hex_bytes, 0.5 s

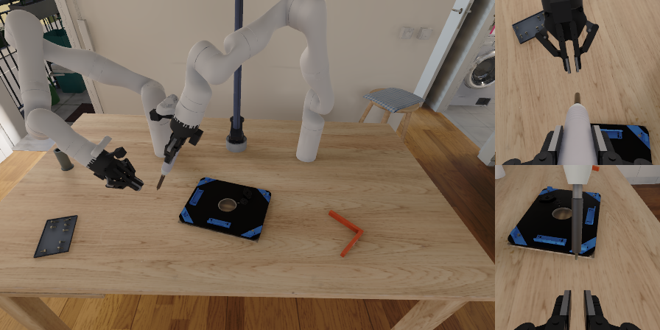R -353 647 659, 74 67 -7, -8 -1 -100, 13. L -207 507 647, -42 91 4, 22 6 97, 30. Camera 783, 2 64 77, 100 -4 0

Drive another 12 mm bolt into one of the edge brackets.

4D9B305818163F36D1D786B07708CB76F4117FAFF4
